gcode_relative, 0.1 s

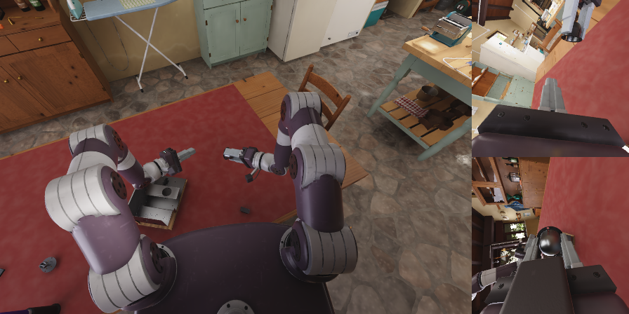R 482 -46 972, 52 78 -34, -1 -39 -92, 41. L 506 114 992, 57 -78 -23, -47 -8 -88, 0. Base. Camera 12 -9 1692, 53 -7 -84, -13 -99 0

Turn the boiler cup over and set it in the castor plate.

T1 G91 G1 X-11.8 Y5.8 Z8.0 A3.7 B0.4 C4.2 S31.2
T2 G91 G1 X-11.2 Y-8.3 Z4.5 A-0.4 B-4.3 C-5.7 S0.0
